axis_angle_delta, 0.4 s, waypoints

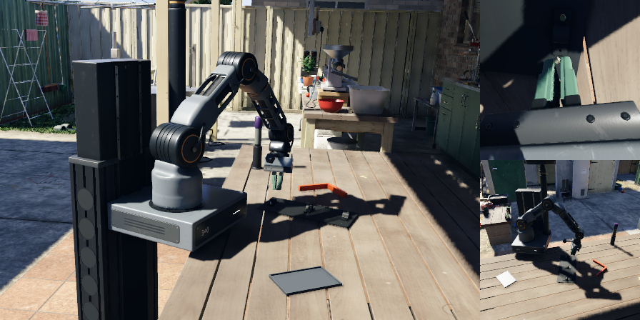R 172 434 61, 8 -26 -96, -96 -28 0, 6. Base. Camera 817 -1078 571, -45 86 -25, 88 47 3

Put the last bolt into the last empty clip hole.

position: 0.0 0.0 -1.1; rotation: -0.77 0.64 -0.01 0.2; gripper: 0.0
base: 0.0 0.0 0.0
